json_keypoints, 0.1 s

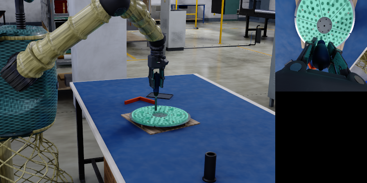R 697 -3 178, 0 2 -100, -99 -15 0, 34. Base. Camera 370 -1765 646, 12 95 -27, 99 -13 0
{"arm": {"points": [696.6, -5.5, 297.7, 723.3, 0.6, 177.8, 670.1, -7.6, 177.6]}, "base": [0.0, 0.0, 0.000]}

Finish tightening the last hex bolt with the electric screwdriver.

{"arm": {"points": [696.3, -4.4, 300.0, 717.7, 0.7, 180.0, 674.3, -6.0, 180.0]}}
